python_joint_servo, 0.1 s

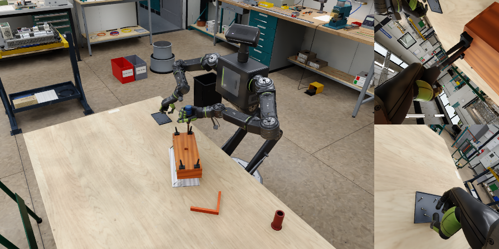R joints 43 63 -69 134 22 -94 98, 387 -277 44, 3 -2 -100, 85 -52 4, 2, tips 18 35 106, 18 59 108, 6 43 74, -10 40 66, -21 39 59. L joints 75 53 -91 131 -3 -41 -9, 507 80 232, 99 1 -14, 1 99 15, 0, tips 16 -43 124, 17 -53 123, 6 -42 79, -10 -38 75, -23 -36 73. Torso joints 370. Base. Camera 1193 1204 1103, -45 -69 -56, -84 54 2
right.servo_j([0.750, 1.101, -1.205, 2.335, 0.381, -1.640, 1.709])
right.gripper.move(0.002)
right.move_thumb(0.018, 0.035, 0.106)
right.move_index(0.018, 0.059, 0.108)
right.move_middle(0.006, 0.043, 0.074)
right.move_ring(-0.010, 0.040, 0.066)
right.move_little(-0.021, 0.039, 0.059)
left.servo_j([1.313, 0.932, -1.590, 2.286, -0.048, -0.722, -0.158])
left.gripper.move(0.000)
left.move_thumb(0.016, -0.043, 0.124)
left.move_index(0.017, -0.053, 0.123)
left.move_middle(0.006, -0.042, 0.079)
left.move_ring(-0.010, -0.038, 0.075)
left.move_little(-0.023, -0.036, 0.073)
torso.move(0.370)
base.move(0.000, 0.000, 0.000)

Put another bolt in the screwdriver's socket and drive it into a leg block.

right.servo_j([0.739, 1.095, -1.211, 2.320, 0.365, -1.627, 1.712])
right.move_index(0.018, 0.059, 0.107)
left.servo_j([1.301, 0.929, -1.588, 2.285, -0.066, -0.726, -0.151])
left.move_thumb(0.018, -0.057, 0.119)
left.move_index(0.019, -0.041, 0.118)
left.move_middle(0.006, -0.043, 0.074)
left.move_ring(-0.010, -0.041, 0.066)
left.move_little(-0.021, -0.039, 0.060)
